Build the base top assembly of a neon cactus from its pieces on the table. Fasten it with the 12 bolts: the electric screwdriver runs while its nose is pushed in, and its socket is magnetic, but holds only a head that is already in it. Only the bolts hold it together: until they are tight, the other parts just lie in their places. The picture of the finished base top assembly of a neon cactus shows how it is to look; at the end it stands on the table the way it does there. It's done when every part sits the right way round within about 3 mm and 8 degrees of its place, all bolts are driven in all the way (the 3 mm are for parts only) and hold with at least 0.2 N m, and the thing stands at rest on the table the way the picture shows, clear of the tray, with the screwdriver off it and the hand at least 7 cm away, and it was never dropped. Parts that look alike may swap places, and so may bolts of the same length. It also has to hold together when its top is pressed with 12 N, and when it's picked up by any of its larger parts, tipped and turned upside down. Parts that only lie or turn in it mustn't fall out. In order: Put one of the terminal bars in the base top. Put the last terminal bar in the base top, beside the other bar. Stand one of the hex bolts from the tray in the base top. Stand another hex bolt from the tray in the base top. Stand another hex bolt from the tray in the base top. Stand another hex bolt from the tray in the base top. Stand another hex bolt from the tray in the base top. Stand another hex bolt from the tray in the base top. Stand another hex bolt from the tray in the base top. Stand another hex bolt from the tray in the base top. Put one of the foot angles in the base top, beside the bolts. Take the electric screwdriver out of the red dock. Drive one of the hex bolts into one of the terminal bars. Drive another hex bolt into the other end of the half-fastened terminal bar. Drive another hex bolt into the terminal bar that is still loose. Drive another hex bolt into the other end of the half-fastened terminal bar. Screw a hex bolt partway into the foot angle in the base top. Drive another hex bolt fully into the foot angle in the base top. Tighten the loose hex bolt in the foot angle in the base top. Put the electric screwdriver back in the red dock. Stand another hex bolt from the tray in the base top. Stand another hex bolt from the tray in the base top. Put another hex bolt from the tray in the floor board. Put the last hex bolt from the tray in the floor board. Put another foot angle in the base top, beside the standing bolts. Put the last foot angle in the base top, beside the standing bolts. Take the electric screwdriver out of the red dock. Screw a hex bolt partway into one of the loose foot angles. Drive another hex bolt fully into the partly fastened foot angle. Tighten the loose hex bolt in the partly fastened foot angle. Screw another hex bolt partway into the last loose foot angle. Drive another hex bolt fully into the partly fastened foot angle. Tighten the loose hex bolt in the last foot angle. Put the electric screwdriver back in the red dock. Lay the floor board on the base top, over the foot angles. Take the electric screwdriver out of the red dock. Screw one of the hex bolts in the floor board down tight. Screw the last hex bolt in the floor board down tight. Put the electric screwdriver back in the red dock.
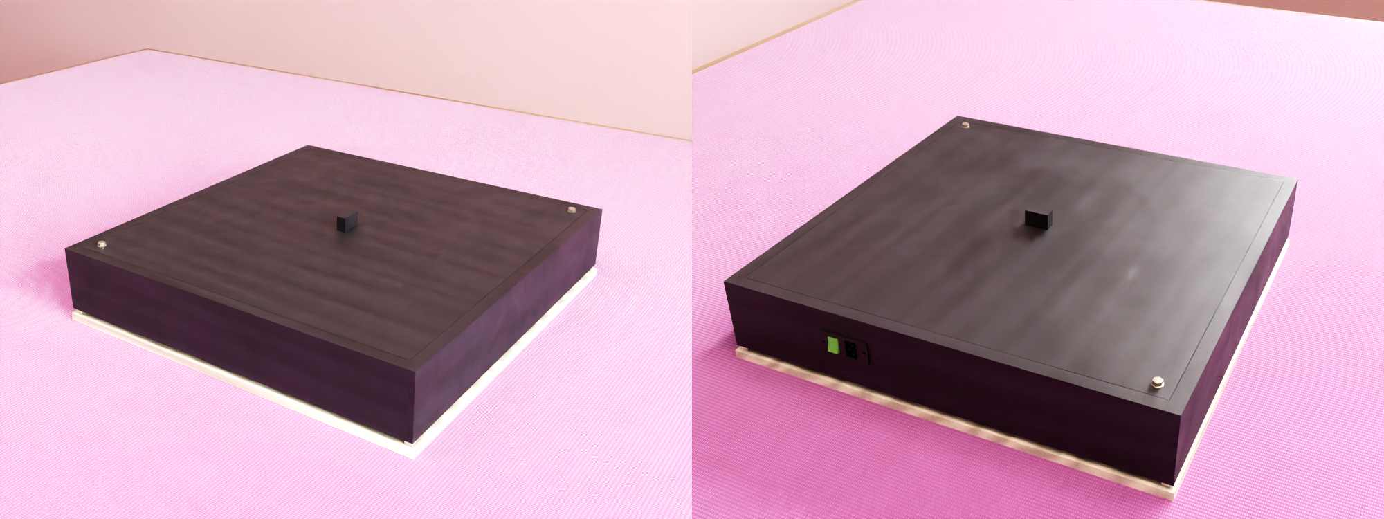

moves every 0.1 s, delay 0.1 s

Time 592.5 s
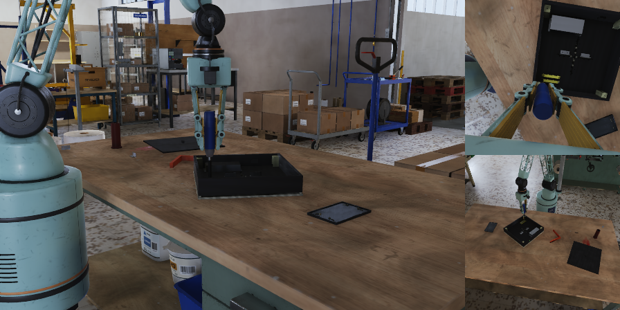C512 R482564580500600501599500513031e415383563

hold
hold
hold
R500503500
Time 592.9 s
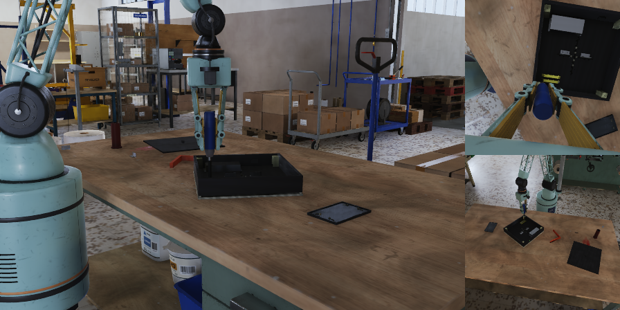C512 R482564580500600501599500513031e415383563

hold
hold
hold
hold
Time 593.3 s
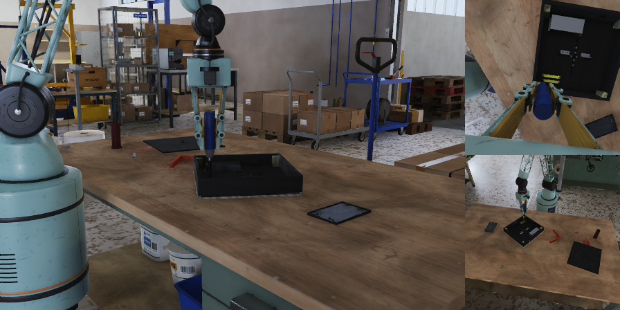C512 R482564580500600501599500513031e415383563

hold
hold
hold
R500503500
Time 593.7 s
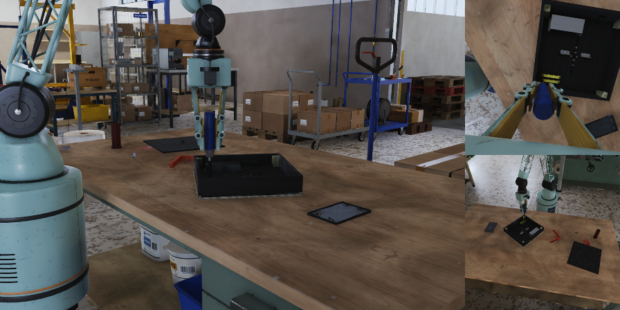C512 R482564580500600501599500513031e415383563

hold
R500503500
hold
R500503500
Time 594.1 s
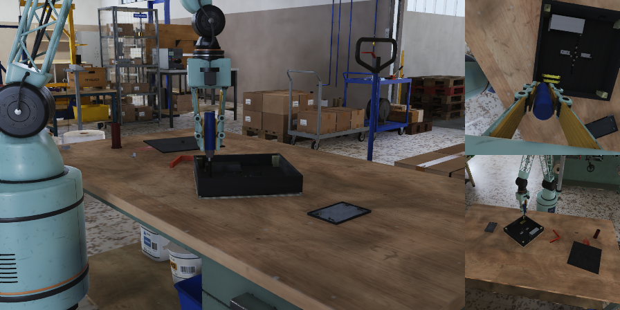C512 R482564580500600501599500513031e416383563

hold
hold
hold
hold
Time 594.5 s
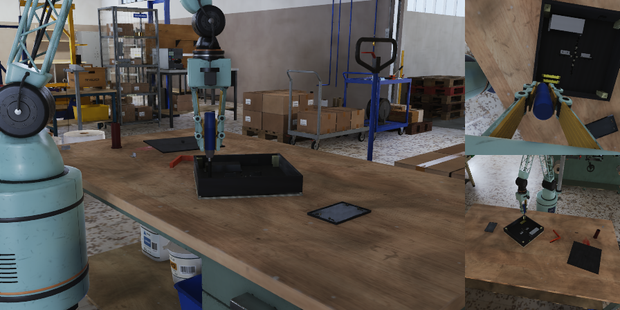C512 R482564580500600501599500513031e416383563

hold
hold
hold
hold
